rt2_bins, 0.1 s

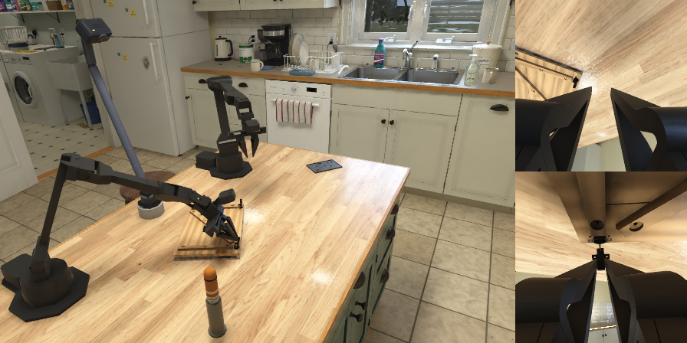R 450 -54 67, 61 29 -74, -49 87 -5, 8. L 301 287 198, 20 -17 -96, 64 77 0, 22. Camera 1051 -849 784, -48 76 -44, 86 51 -5

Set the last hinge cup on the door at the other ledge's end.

0 127 127 128 134 124 126 242 128 128 128 128 128 128 168
